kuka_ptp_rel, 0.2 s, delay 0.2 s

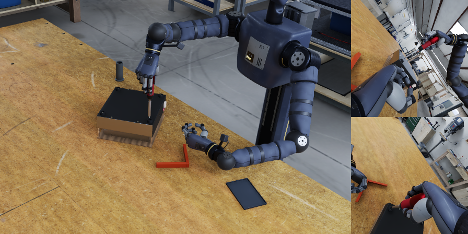R joints 87 13 -61 66 68 -82 9, 660 -18 275, -5 -8 -100, 78 62 -9, 22, tips 15 29 124, 23 66 125, 6 66 125, -10 43 56, -22 42 51. L joints 26 32 -31 75 140 -64 -2, 518 96 132, -45 -88 17, -89 46 0, 3, tips 18 -34 106, 18 -60 108, 6 -43 74, -10 -40 66, -21 -39 60. Torso joints 630. Base. Camera 1475 1273 1152, -49 -67 -55, -83 56 6

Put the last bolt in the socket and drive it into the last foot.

R: PTP_REL {A1 -0.55, A2 0.50, A3 -0.06, A4 0.96, A5 -0.19, A6 0.15, A7 0.35}
R: GRIP(6.5)
